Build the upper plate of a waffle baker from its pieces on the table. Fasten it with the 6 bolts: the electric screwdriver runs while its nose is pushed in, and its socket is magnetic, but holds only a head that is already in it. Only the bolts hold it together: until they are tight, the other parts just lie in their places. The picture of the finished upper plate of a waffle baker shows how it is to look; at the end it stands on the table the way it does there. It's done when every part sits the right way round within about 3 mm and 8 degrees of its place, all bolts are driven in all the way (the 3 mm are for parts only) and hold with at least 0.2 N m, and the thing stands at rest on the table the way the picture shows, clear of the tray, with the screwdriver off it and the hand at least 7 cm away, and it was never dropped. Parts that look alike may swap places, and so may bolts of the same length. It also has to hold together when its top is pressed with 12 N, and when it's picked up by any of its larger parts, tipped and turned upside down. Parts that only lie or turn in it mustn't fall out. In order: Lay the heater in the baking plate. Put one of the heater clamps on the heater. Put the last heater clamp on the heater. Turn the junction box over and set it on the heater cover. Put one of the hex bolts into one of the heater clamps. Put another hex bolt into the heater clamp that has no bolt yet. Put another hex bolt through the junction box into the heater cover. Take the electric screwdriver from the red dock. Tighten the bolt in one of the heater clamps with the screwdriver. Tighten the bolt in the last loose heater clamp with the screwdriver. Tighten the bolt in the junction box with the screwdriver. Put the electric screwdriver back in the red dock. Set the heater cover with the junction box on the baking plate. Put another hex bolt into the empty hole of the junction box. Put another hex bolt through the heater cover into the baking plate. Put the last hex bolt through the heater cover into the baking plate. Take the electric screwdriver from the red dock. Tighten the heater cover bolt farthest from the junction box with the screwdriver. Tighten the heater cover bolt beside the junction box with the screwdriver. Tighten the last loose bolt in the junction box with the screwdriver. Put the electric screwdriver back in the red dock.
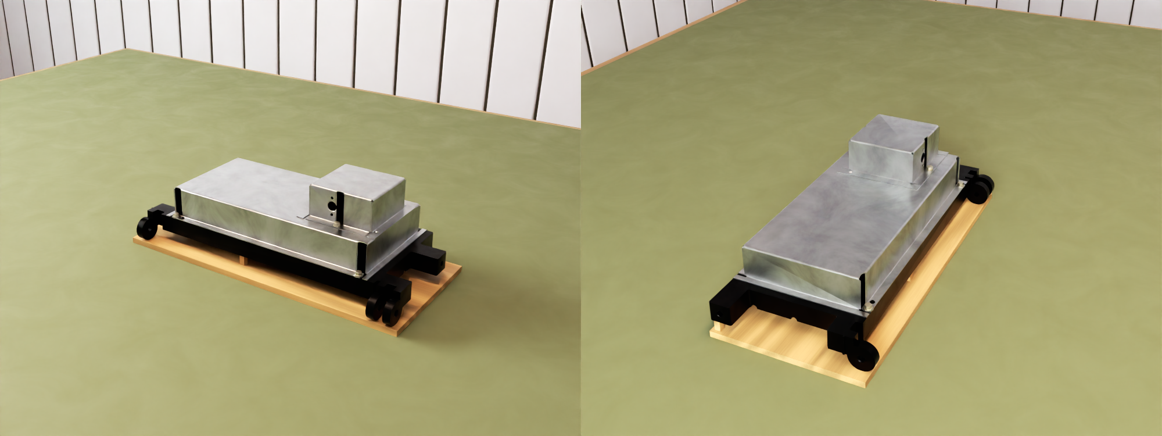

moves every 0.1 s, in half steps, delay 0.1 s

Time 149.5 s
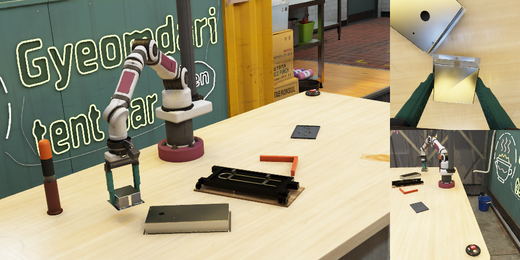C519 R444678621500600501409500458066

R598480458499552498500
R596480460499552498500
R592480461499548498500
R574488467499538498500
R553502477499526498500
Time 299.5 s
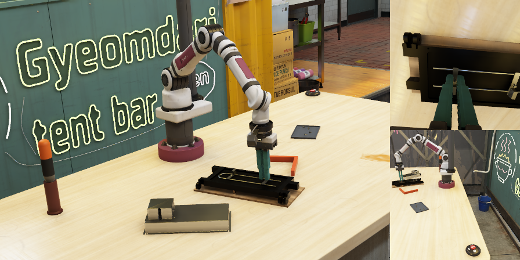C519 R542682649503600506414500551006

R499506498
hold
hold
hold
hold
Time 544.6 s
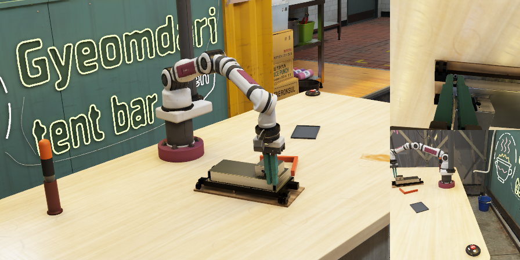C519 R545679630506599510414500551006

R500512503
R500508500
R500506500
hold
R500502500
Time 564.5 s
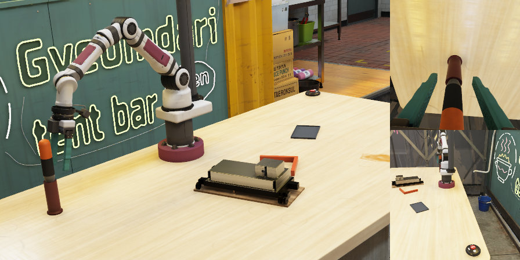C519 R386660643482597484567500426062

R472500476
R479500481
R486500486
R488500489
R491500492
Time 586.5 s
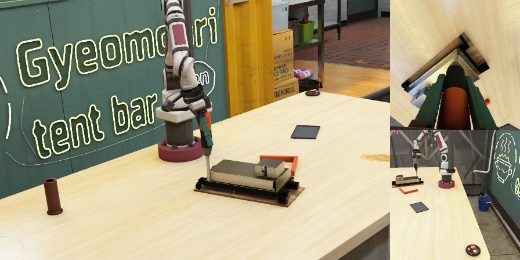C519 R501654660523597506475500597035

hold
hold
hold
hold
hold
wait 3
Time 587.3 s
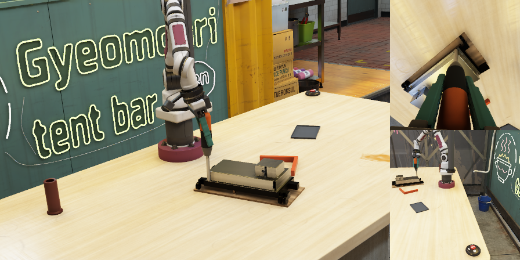C519 R501654660523597506475500597035

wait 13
R500496497
R499480496
R496464493
R494452487
R512450480
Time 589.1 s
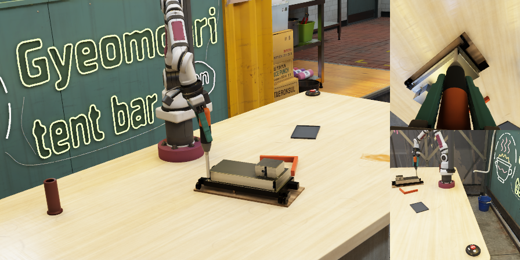C519 R501647658523597506475500597035

R541452471
R568464462
R584482454
R591494451
R596498450
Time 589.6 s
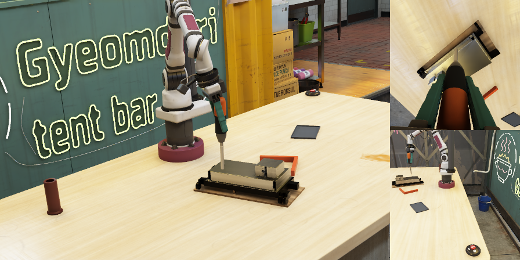C519 R518640648522597507475499597035

R596498450
R596498452
R590498455
R582496458
R567498465
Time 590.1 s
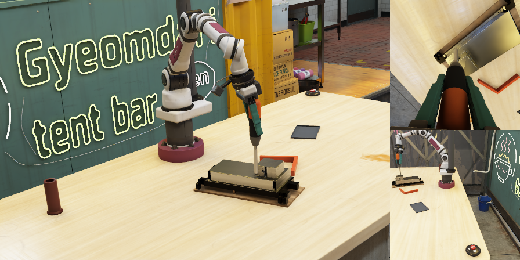C519 R541640636522597507475499597035

R551502474
R532506482
R516510492
R505510496
R500508500
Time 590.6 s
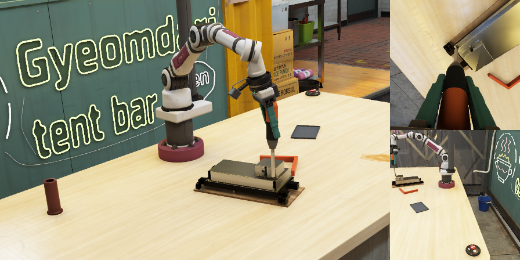C519 R548642632523597506475500597035

hold
R500500500
hold
hold
hold
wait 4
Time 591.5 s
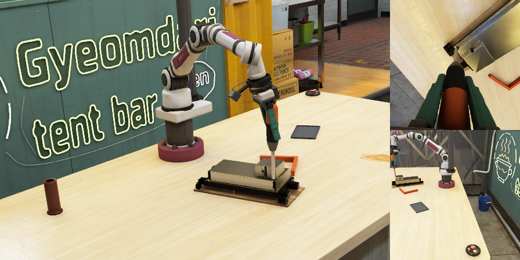C519 R548643632523597506475500597035

hold
hold
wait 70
R500500500
R500512500
R498524501
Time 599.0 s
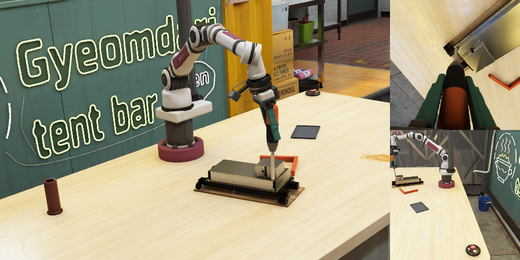C519 R548644632523597506475500597035

R498528501
R497522500
R500516500
R500510500
R501506502
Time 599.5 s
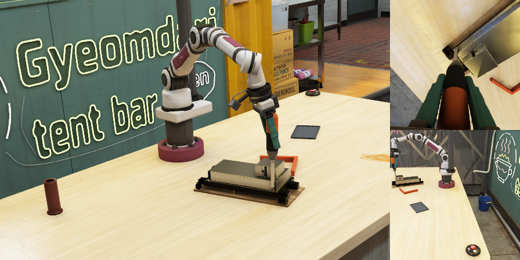C519 R548650632523597506475500597035

R500504503
hold
R501500502
hold
hold
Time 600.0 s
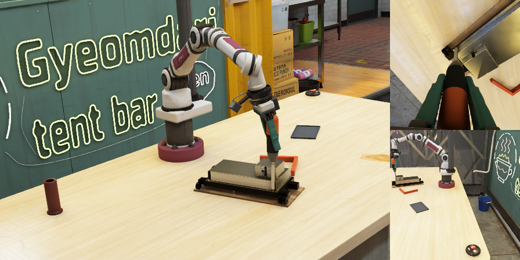C519 R549651633523597506475500597035

hold
hold
hold
hold
hold
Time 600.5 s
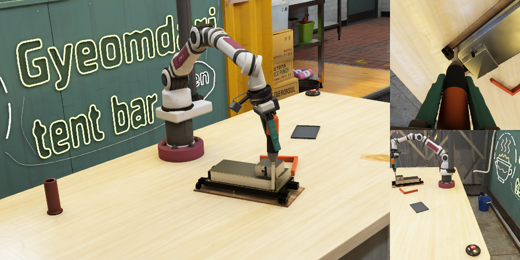C519 R548651633523597506475500597035

hold
R499500498
hold
R500502500
R500504500
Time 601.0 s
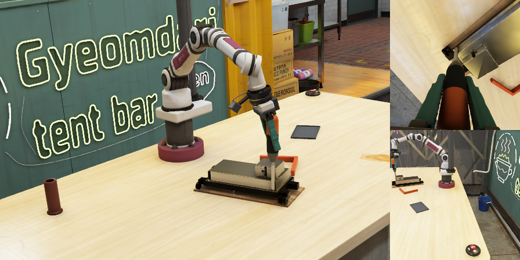C519 R548651632523597506475500597035

hold
R498506501
hold
hold
hold
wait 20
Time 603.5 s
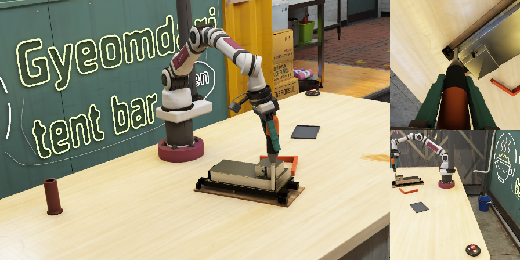C519 R548651632523597506475500597035

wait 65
R500502500
hold
R500500500
hold
R502498499
hold
R500496500
R500492500
R500490500
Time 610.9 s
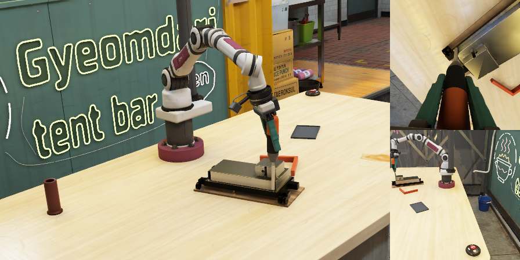C519 R548651632523597506475500597035

R500492500
hold
hold
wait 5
R500488500
R500476500
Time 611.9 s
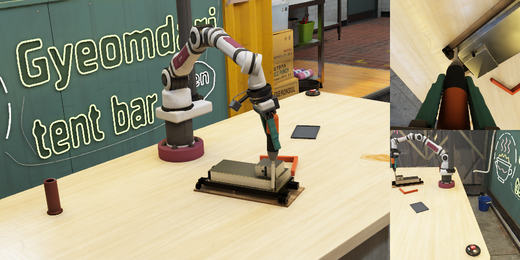C519 R548650632523597506475500597035

R500474500
R500478500
R500482500
R500486500
R499488498
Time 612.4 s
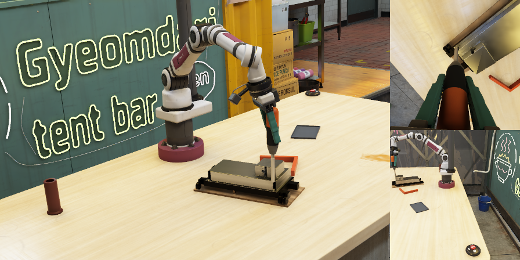C519 R548644632523597506475500597035

R499492498
R500494500
hold
R500496500
hold
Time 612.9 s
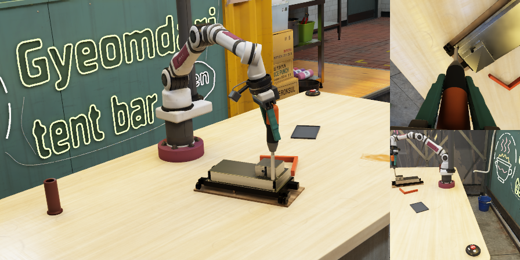C519 R548643632523597506475500597035

hold
hold
hold
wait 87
R500500500502500499500
R499512498502500496500
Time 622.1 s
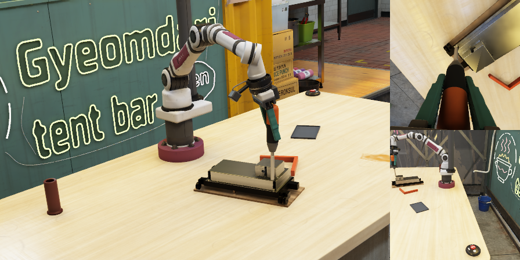C519 R548643632523597506475500597035

R499522498
R499522498500500497500
R498518501
R498514501
R498510501
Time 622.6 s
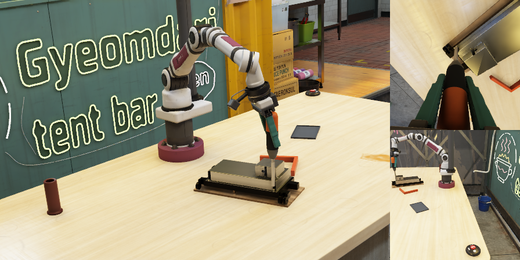C519 R548648632526596507475500597035

R501508502
R503504503
R501502502
R500500503
hold
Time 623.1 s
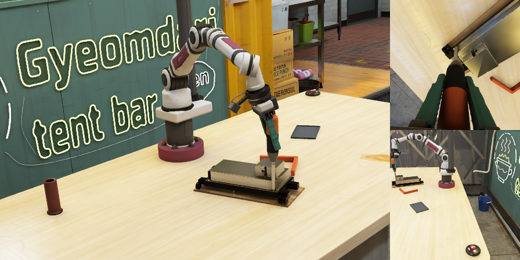C519 R548650633525596507475500597035

hold
R500498500
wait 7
R500500500
R500502500
R501502502
R500502500
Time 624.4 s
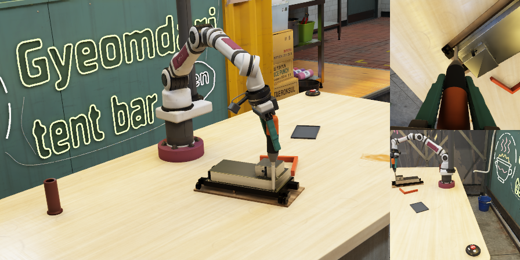C519 R549651633526596507475500597035

R498504501
R498506501
R500508500
R500508500
R500508500
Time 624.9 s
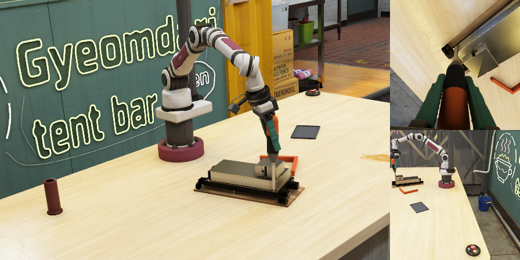C519 R549651633526596507475500597035

R500508500
hold
R500506500
hold
hold
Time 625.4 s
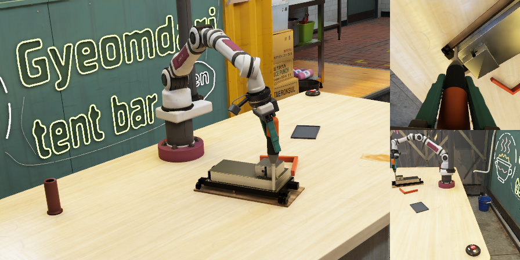C519 R549652633525596507475500597035

hold
hold
hold
hold
hold
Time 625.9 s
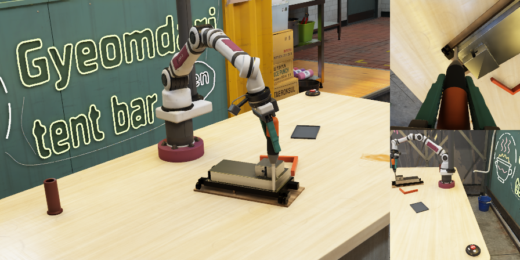C519 R549652633525596507475500597035

hold
hold
hold
hold
hold
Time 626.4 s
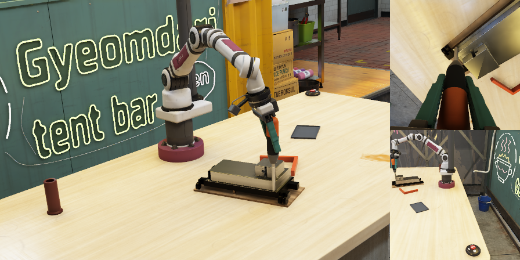C519 R549652633525596507475500597035

R500506500
R500508500
hold
R500506500
R500506500
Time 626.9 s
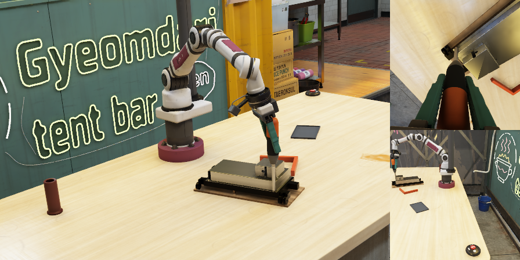C519 R549652633526596507475500597035

R500508500
R500508500
R500508500
R500508500
R498508501
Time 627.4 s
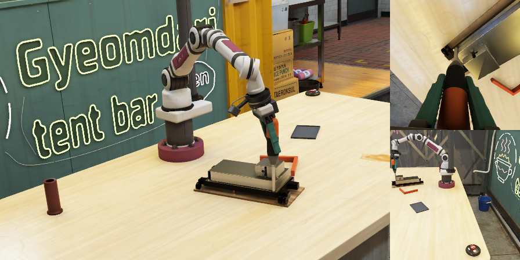C519 R548653633526596507475500597035

hold
R501508502
hold
R500508500
R500508500
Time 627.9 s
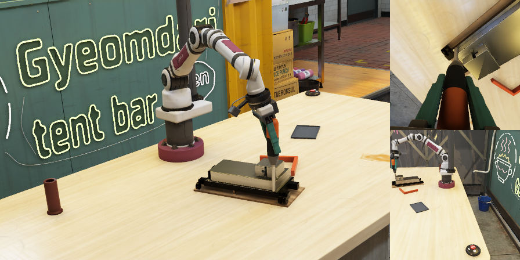C519 R549653633525596506475500597035

hold
hold
hold
hold
hold
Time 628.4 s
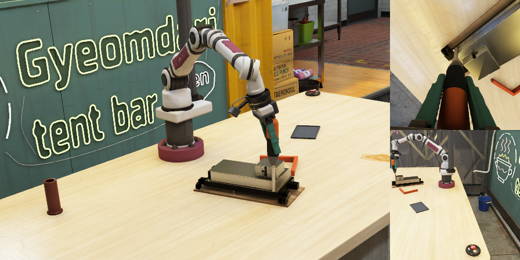C519 R548653633526596507475500597035

hold
hold
hold
hold
hold
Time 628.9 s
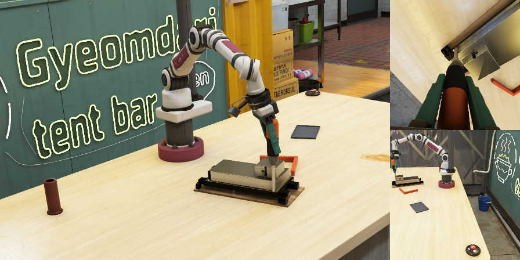C519 R548653633526596507475500597035

hold
hold
hold
hold
hold
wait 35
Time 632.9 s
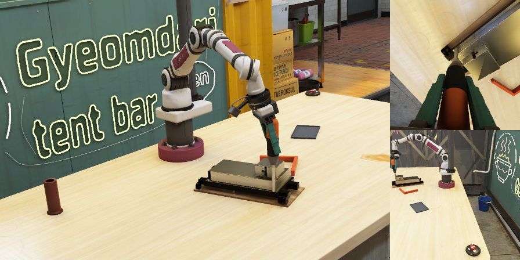C519 R548653633525596507475500597035

hold
hold
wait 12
R500504500
R499490498
R499474496
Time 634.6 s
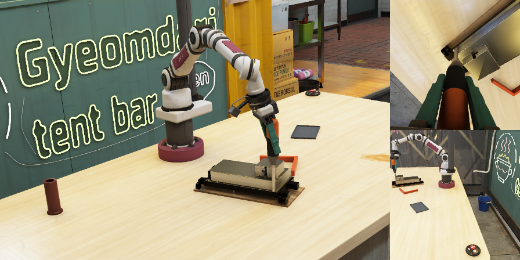C519 R548653633525596507475500597035

R495464491500502500500
R495454488500510500500
R508448488500532500500
R524446491500554500500
R543456493500564500500
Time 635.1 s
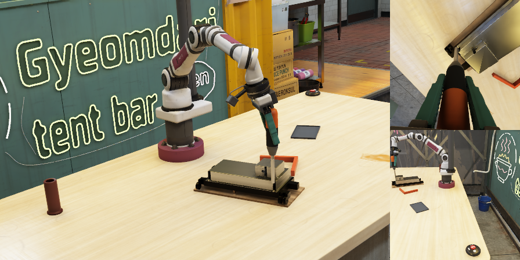C519 R549642630526597503491500600035

R553466498500566497500
R547474516500568497500
R532476536499568498500
R506482552500568500500
R487486560500568500500
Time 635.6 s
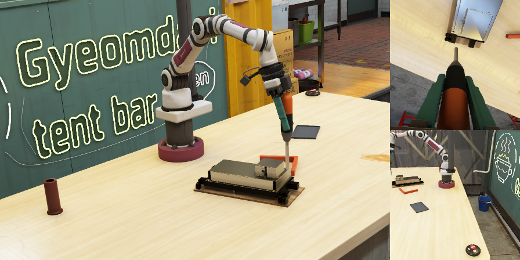C519 R560635634523596486549500587035

R475488564503570500500
R473488564503570500500
R473490561503568500500
R476492556503560500500
R483496542503544500500
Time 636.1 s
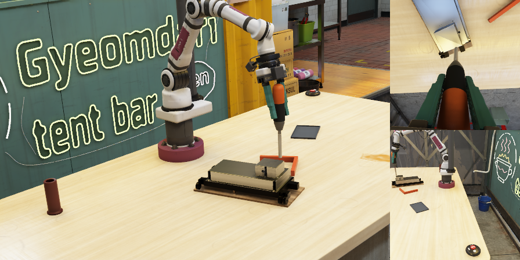C519 R554632650512596475590500543035

R490500529501530502500
R494506515501516502500
R498510507
R500510503
R500506500
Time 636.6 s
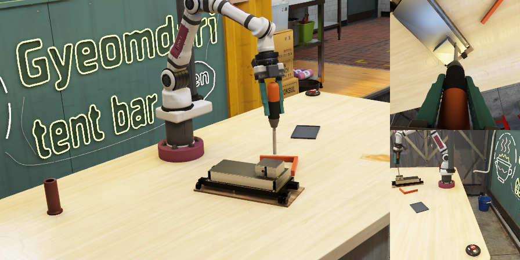C519 R552634655507596474597500525035

hold
hold
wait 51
R498500501
R498512504
R498522504
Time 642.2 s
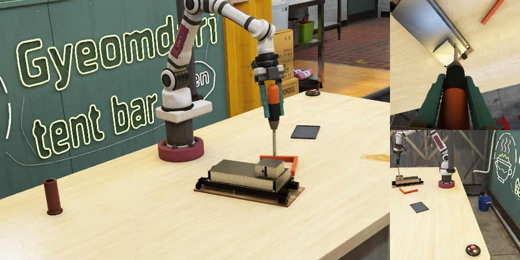C519 R552636655507596474597500525035

R498524504
R500520503
R500516500
R499512498
R497508497499500498500
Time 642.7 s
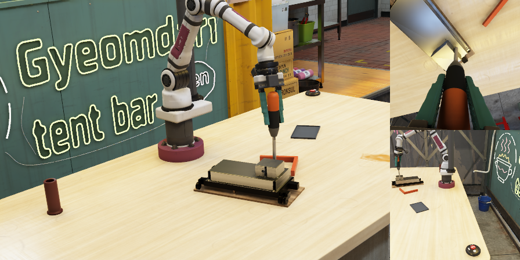C519 R551641655507596474597500525035

R497506500
R497502500
hold
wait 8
R500500500
hold
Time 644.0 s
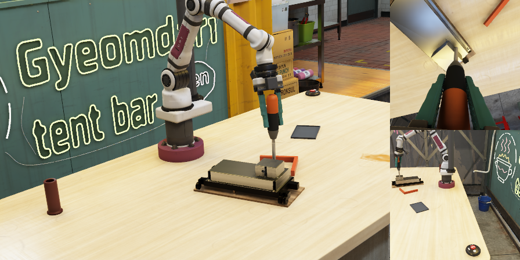C519 R551642655507596473597499525035

R500500500
R500500500
R500502500
R500502500
hold
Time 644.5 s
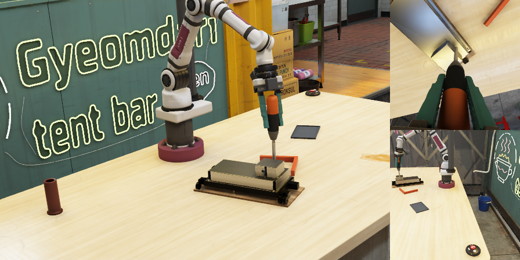C519 R551643655507596473597499525035

hold
hold
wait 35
R502500499
hold
hold
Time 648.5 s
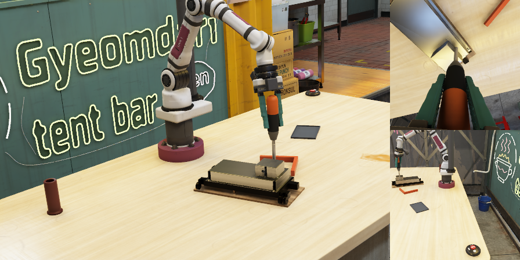C519 R551643655507596474597500525035

hold
hold
hold
R501500502
R503500500
R503500500500500500500
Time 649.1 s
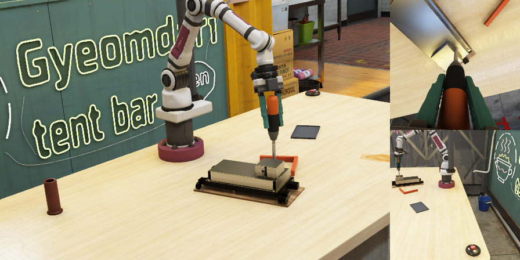C519 R551643655507596473597500525035

hold
hold
hold
hold
hold
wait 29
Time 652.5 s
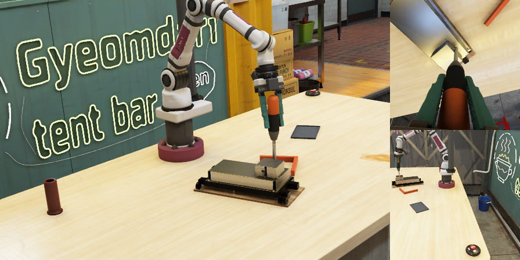C519 R551643655507596473597500525035

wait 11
R501500502
hold
hold
hold
hold
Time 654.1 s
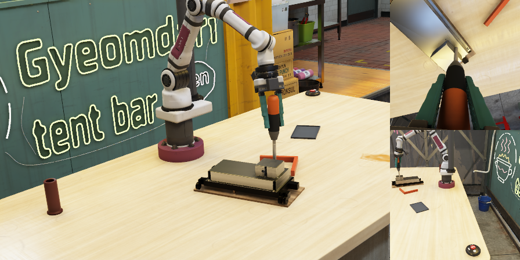C519 R552643655507596473597500525035

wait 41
R500502500
R498502501
R497504500
hold
R498506501
